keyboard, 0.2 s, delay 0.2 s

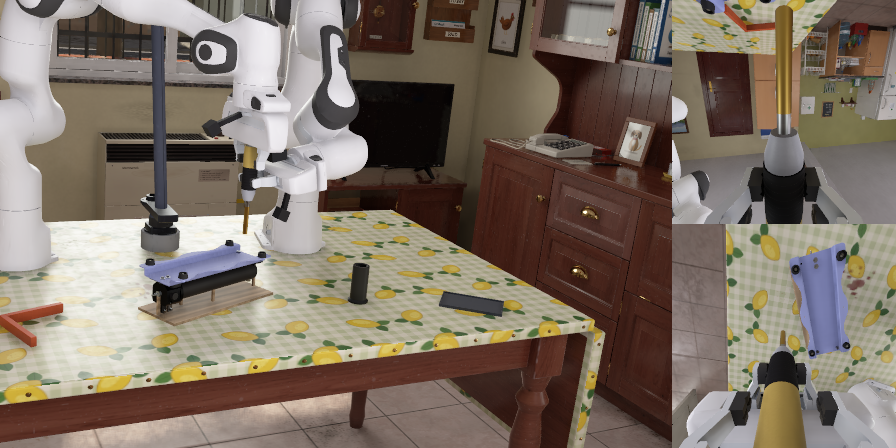R -142 352 1687, -1 100 0, -59 0 81, 56. L -138 394 1687, -80 17 -58, 58 0 -81, 31. Camera 699, 2 27 96, 100 -9 0

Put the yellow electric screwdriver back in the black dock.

R> a1 r14 L> d15 f4 w9 x31
